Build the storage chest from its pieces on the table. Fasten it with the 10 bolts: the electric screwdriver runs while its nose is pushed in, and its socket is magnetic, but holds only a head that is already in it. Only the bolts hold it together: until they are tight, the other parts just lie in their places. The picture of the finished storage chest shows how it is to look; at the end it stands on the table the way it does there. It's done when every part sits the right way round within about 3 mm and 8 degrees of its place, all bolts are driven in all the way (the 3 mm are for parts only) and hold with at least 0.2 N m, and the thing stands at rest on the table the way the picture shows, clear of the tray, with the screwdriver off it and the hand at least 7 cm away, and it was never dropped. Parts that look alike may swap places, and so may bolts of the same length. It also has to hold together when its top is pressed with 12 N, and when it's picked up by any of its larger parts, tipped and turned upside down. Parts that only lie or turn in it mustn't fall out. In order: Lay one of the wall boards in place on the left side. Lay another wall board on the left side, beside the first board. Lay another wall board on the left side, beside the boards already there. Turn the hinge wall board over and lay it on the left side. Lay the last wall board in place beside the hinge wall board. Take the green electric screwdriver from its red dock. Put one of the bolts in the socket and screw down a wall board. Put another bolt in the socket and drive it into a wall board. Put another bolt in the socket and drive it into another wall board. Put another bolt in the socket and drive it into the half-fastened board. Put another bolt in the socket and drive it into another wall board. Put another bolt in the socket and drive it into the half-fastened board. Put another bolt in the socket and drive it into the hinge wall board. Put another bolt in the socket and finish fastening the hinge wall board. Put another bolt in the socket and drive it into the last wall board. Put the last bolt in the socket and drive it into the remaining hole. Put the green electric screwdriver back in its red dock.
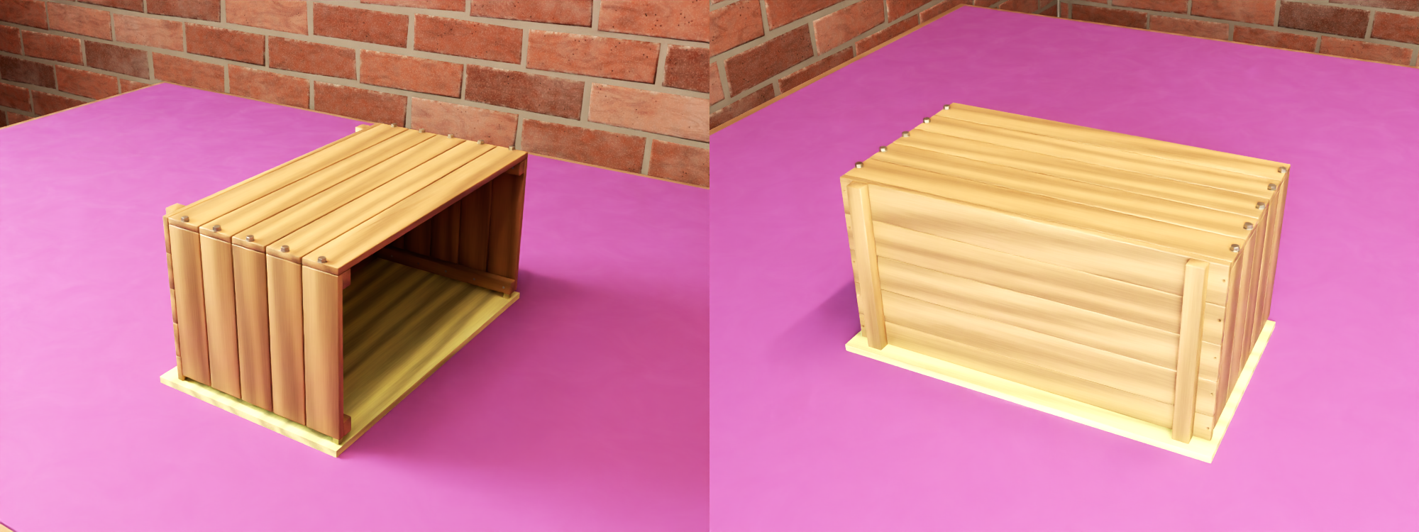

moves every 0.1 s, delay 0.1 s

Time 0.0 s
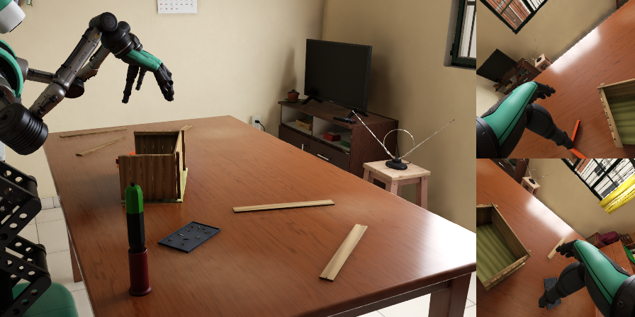C518 R436561578500600500591500542096t515488623i521606624m504606625r487607622l472604602e373569520 L421572693500600500409500458096t515512623i521394624m504394625r487393622l472396602e337572716

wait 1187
Ri499500500m500491500r500498500
Ri497500500m500470494r500475500l501490505
Ri495500500m501447474r501445484l504460505
Ri495500500m502449453r502441459l507438484
Rm502470457r503462446l506448457
Rr501487462l503475456
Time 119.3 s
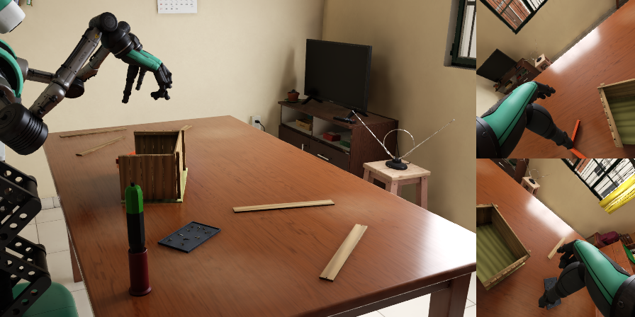C518 R436561578500600500591500542076t515488623i516605624m505553600r488553605l476563607e373569520 L421572693500600500409500458096t515512623i521394624m504394625r487393622l472396602e337572716

Rr501498484l500497475
Rr500500496l500500493
Rm500500499r500500498l501500498
Rl501500498
hold
Rl500500498
hold
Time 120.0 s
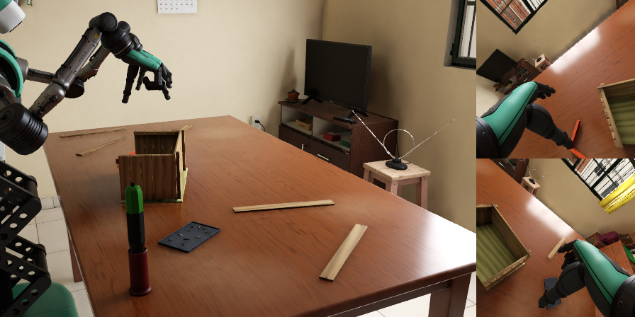C518 R436561578500600500591500542072t515488623i515605624m506544574r490540566l479538561e373569520 L421572693500600500409500458096t515512623i521394624m504394625r487393622l472396602e337572716

Rl500500499
Rl500501499
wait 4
R502499501500499500500t500504501i500491502 L499499501
R507496502499496499500t500509502i500485502 L495497505501501499500
R515493505498492498500t500511501i500484497 L490494511501502498500
R527494509498487497500t500512500i500488493 L483491519501504498500
R538497512498484496500t500510496i500490485 L477489526502505497500
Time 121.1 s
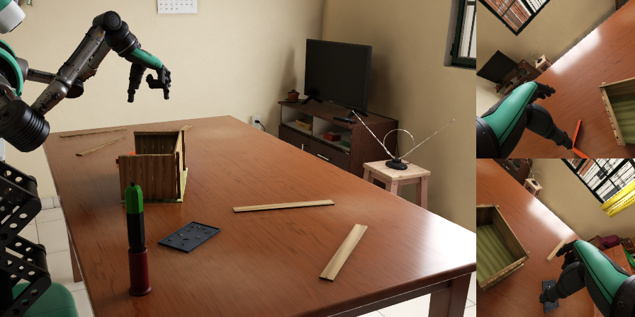C518 R439560579501600498588500547056t515496625i515591625m506544574r490540566l478539560e374566521 L419570695501600501409501459096t515512623i521394624m504394625r487393622l472396602e336572718

R544500513497483495500t500510491i501490486 L473489531503506497500
R545504513497482495500t500512483i500495491 L472488533503507496500
R543512513497482495500t501510486i501497496 L471487533503507496500
R539520512497482495500t500505496i500500499 L471486532502506496500
R535527509497482494500t499504503i501494498m500500498r500500498l501500499 L472486532502506497500
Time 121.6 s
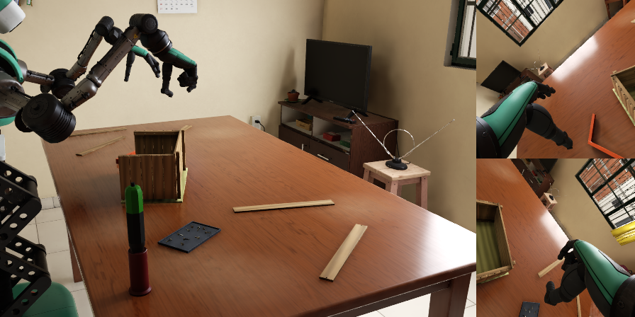C518 R461561585508600495570498572031t516515610i516577608m506544574r490540566l478539560e386566534 L406564710509600505405510469096t515512623i521394624m504394625r487393622l472396602e323575729

R531532507497482494500t500510499i502487496m500500497r500500497l501500497 L473486533503507497500
R528538507497482495500t501517495i503483494m500500497r500500497 L473486534503507496500
R525541506497482495500t501514493i502489496m500500497r500500497l501500497 L472487533503506496500
R523542505497482495500t500493497i498510503m500500502r500500502l500500502 L471488533503506496500
R521543503497483495500t500488500m500500502r500500502l500500502 L471489533503507496500
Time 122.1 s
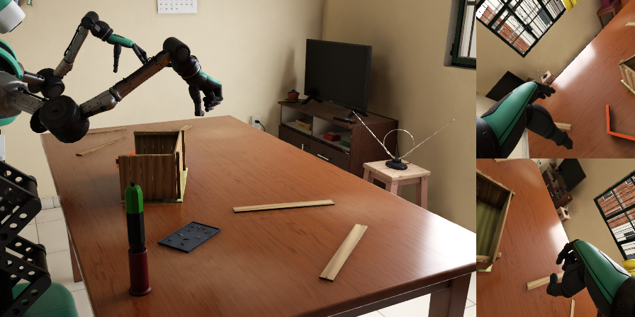C518 R477578589518598494543498590007t516530607i519561603m506544571r490540563l479539557e391569544 L392557727517598509403518481096t515512623i521394624m504394625r487393622l472396602e306576738

R521542504497484496500r500501503 L473489530502506497500
R519538504498486496500m500500502r500500502l500500501 L477490524502505498500
R516529505498490497500 L484492518502503498500
R511518503499494498500 L490495511501502499500
R505508502499497498500 L495497505
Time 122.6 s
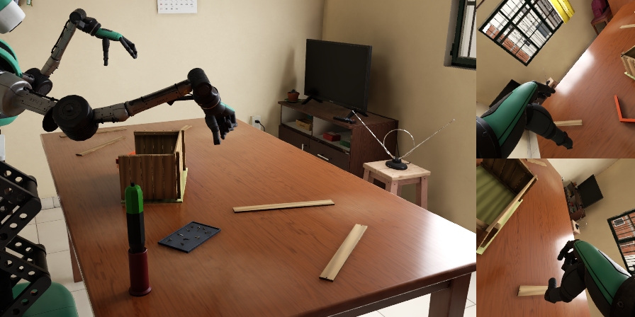C518 R487598591526597495518500598026t517519607i516575607m506544574r490540566l479539559e395570554 L380552741523597511403524492096t515512623i521394624m504394625r487393622l472396602e293576742

R501502500500499499500 L498499501500501500500
hold
hold
hold
hold
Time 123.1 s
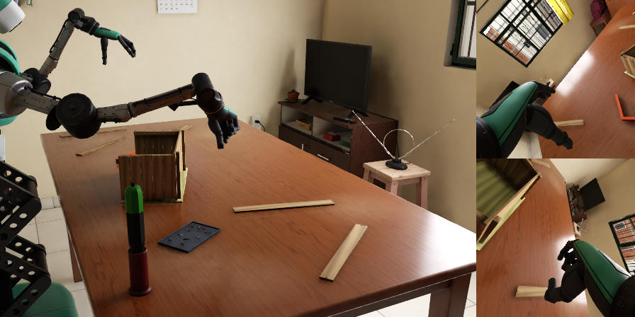C518 R489600591527596496515500599026t517518607i516575607m506544574r490540566l479539559e396569556 L379552743524596511403525493096t515512623i521394624m504394625r487393622l472396602e292576742

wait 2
R501505500 L501503500
R501513501e502514503 L502510500e497505504
R500522501499500501500e503529503 L502520500e497514506
R500529500e504541501 L502528501499500501500e499523508
R502529500e505544499 L502529501e502528508
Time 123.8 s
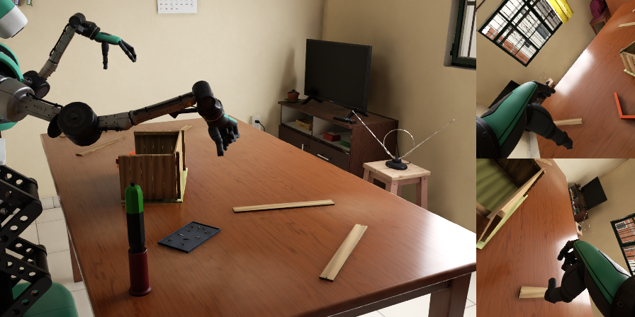C518 R489607592526596495515501599026t517518607i516575607m506544574r490540566l479539559e396575557 L379558743523597511403524493096t515512623i521394624m504394625r487393622l472396602e290579743

R501530500e505546498 L501529501e502529509
R500527500e506546497 L499528499e501529510
R499521500e507541495 L498523499e501524511
R500514500500500500500e507533495 L498515499e500516511
R500504499e505521496 L498505499501500499500
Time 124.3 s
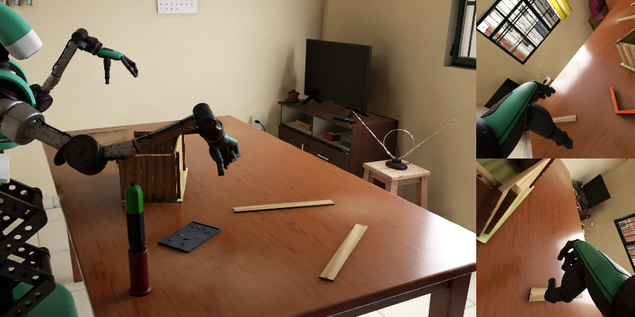C518 R489621592526596495515501599026t517518607i516575607m506544574r490540566l479539559e398596557 L379572743523597510403524493096t515512623i521394624m504394625r487393622l472396602e290593746

R500497499 L498498499e497500505
hold
hold
hold
hold
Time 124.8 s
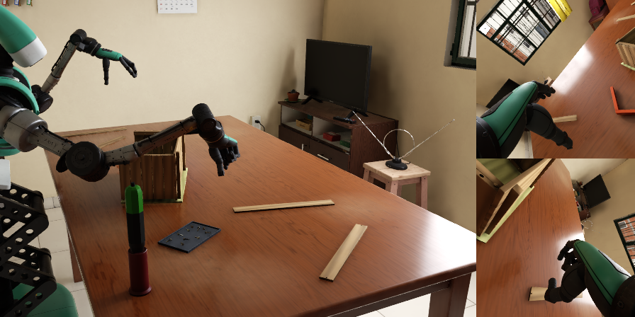C518 R489621591527596495515501599026t517518607i516575607m506544574r490540566l479539559e399600556 L379572742524596511403525493096t515512623i521394624m504394625r487393622l472396602e290594748

hold
hold
L499500500
hold
B500497502
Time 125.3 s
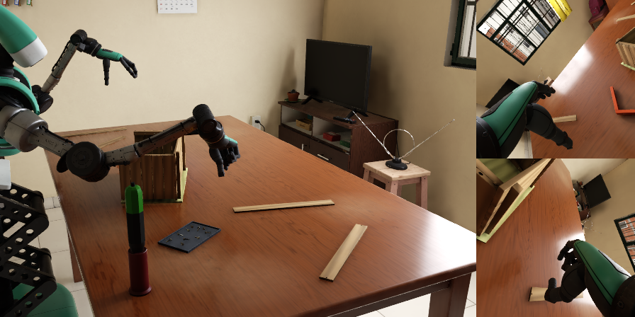C518 R489621591527596495515501599026t517518607i516575607m506544574r490540566l479539559e399601556 L379572743524596511403525493096t515512623i521394624m504394625r487393622l472396602e290594748

B499490506
B498480512
R500501497501500500500 B498470517
B498462522
B497454527
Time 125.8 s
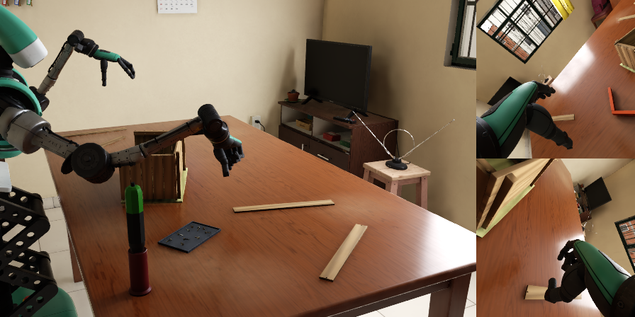C518 R493621590527596496511501599026t517518607i516575607m506544574r490540566l479539559e404601552 L377572737524596512404525489096t515512623i521394624m504394625r487393622l472396602e288594741

B497448531
R500500500 B497442534
B497439536
B497436538
B497436538
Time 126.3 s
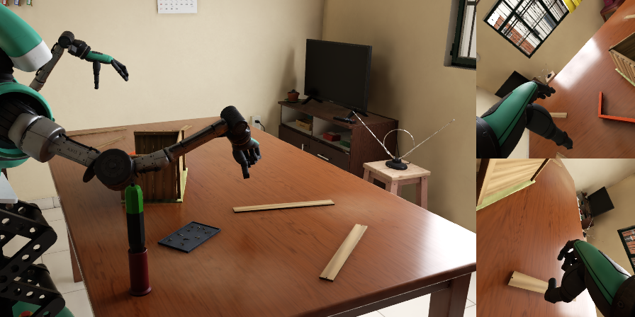C518 R507621588527596500499500600026t517518607i516575607m506544574r490540566l479539559e421601540 L374572720522596515406525478096t515512623i521394624m504394625r487393622l472396602e286594715

B497437537
B497440536
B497444533
B497449530
B497456526
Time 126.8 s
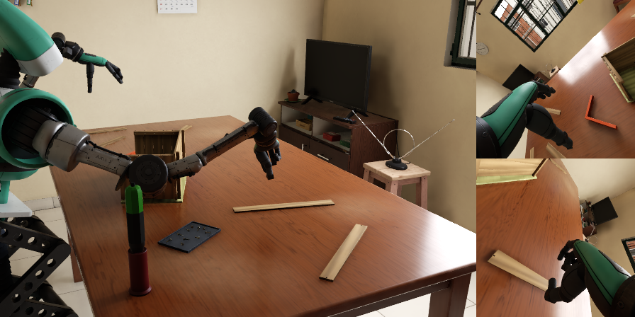C518 R522621587527596503487500599026t517518607i516575607m506544574r490540566l479539559e444601528 L374572701520596518409525466096t515512623i521394624m504394625r487393622l472396602e286595684

B497464521
B498474515
B499483510
hold
hold
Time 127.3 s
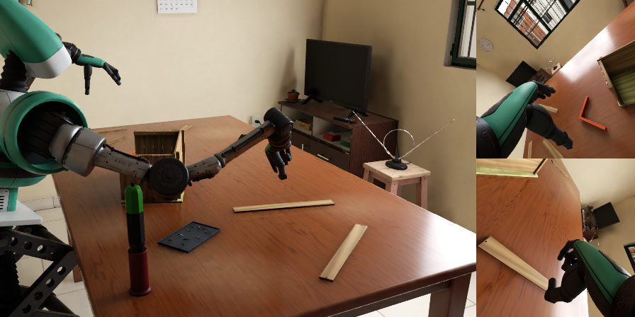C518 R529622587526596505481500598026t517518607i516575607m506544574r490540566l479539559e456601523 L374572692519596519411525461096t515512623i521394624m504394625r487393622l472396602e288594668

hold
hold
hold
hold
hold
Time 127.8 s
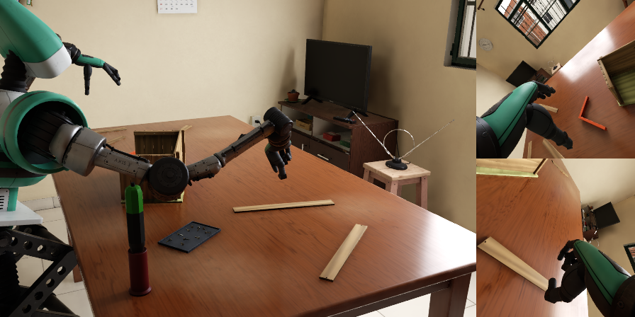C518 R529621587526596505481500598026t517518607i516575607m506544574r490540566l479539559e456601523 L374572692519596519411525461096t515512623i521394624m504394625r487393622l472396602e288594667

hold
hold
hold
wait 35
R500502500500500501500
R501507499499500503500
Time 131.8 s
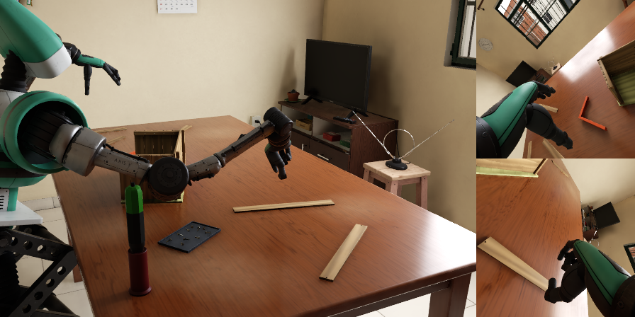C518 R529621587526596505481500598026t517518607i516575607m506544574r490540566l479539559e456601523 L374572692519596519411525461096t515512623i521394624m504394625r487393622l472396602e288594667

R501514498499500507500
R502522498498500510500
R503528498498500512500
R502530498498499510500
R501527498499499507500
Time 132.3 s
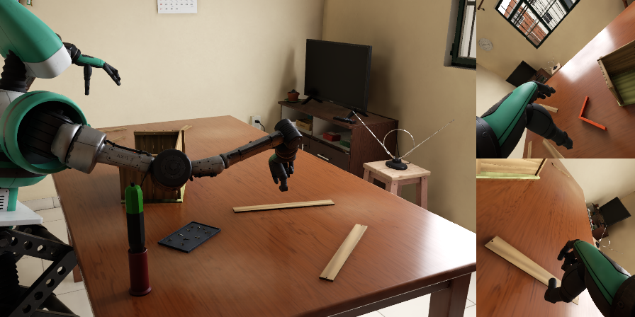C518 R529632586511599502480500598026t517518607i516575607m506544574r490540566l479539559e457597529 L374572692519596519411525461096t515512623i521394624m504394625r487393622l472396602e288595667

R501520499499500503500
R501512499
R500506500
R500502500
hold
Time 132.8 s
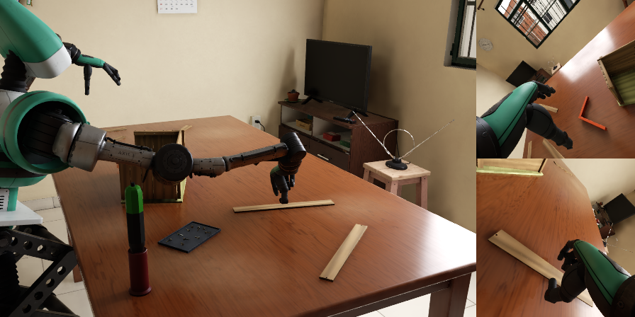C518 R529640586507600501480500598026t517518607i516575607m506544574r490540566l479539559e458595533 L374572692519596519411525461096t515512623i521394624m504394625r487393622l472396602e288594667

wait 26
R501502499
R503508499
R505514500
R505514500
R503512499
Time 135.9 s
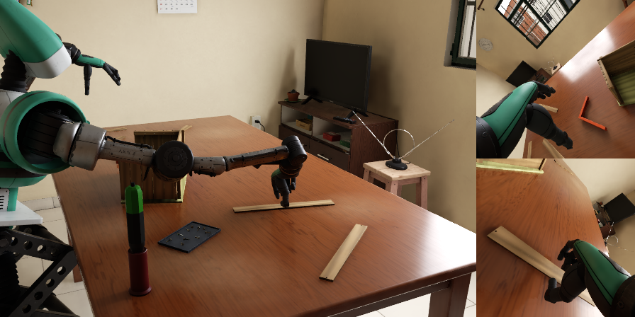C518 R531643586507600501480500598026t517518607i516575607m506544574r490540566l479539559e458592535 L374572692519596519411525461096t515512623i521394624m504394625r487393622l472396602e288595667

R501508499
R500506500
hold
Ri500501501
hold
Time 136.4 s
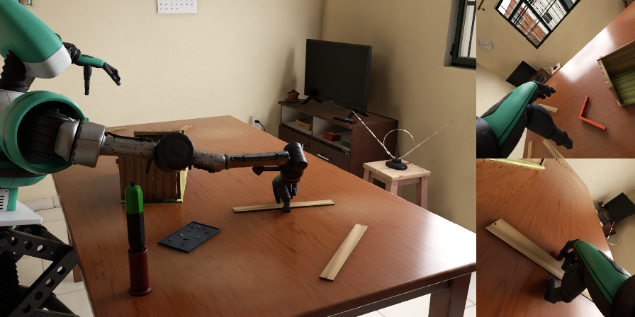C518 R531647586507600501480500598026t517518607i516575607m506544574r490540566l479539559e458589538 L374572692519596519411525461096t515512623i521394624m504394625r487393622l472396602e288594667

hold
Rt499500500
Ri499502502
hold
hold
Ri499503502
hold
hold
hold
Ri499504502
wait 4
Rt501503500i500499501
Rt500502500i500499500
Rt501505499i501495499m500500498r500501498l500500499
